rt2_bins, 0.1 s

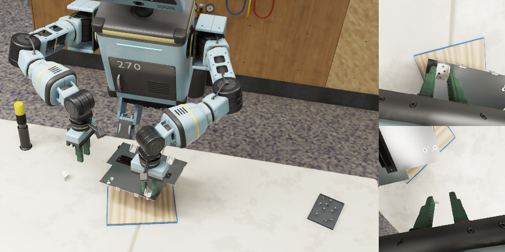R 548 -90 212, 0 0 -100, 98 -21 0, 30. L 594 145 149, 0 1 -100, -21 -98 -1, 22. Base. Camera 1717 380 1291, -79 -9 -60, -16 98 7

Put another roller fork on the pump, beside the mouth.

0 128 128 128 128 128 128 186 128 128 127 128 128 128 223 128 128 128
